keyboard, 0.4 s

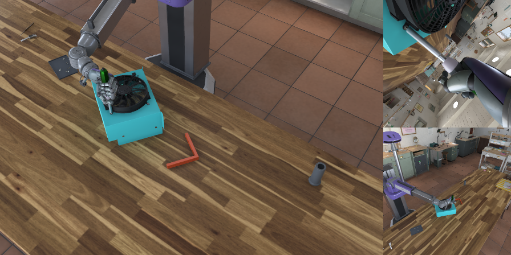R -305 1074 1002, 9 8 -99, 99 14 10, 0, tips 35 64 103, 19 32 75, 6 29 74, -8 27 69, -19 29 64. Base. Camera 1344, 0 77 63, 100 0 0

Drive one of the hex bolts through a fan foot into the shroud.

> little 0 -1 0
